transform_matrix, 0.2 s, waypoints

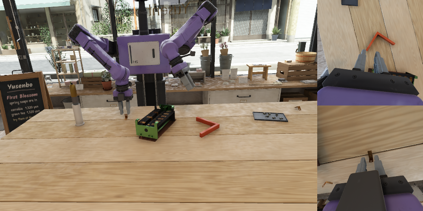R 470 -80 42, 0 0 -100, -3 -100 0, 26. L 511 267 180, 21 47 -86, 92 -39 1, 27. Base. Camera 1550 196 475, -93 -8 -35, -6 100 -6
right matrix: 0.999 -0.033 -0.003 0.470 -0.033 -0.999 0.001 -0.080 -0.003 -0.001 -1.000 0.042; gripper: 0.026
left matrix: 0.328 0.922 0.205 0.511 0.792 -0.387 0.472 0.267 0.515 0.008 -0.857 0.180; gripper: 0.027
base: 0.000 0.000 0.000

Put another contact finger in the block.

right matrix: 0.999 -0.033 -0.004 0.469 -0.033 -0.999 0.002 -0.080 -0.004 -0.002 -1.000 0.035
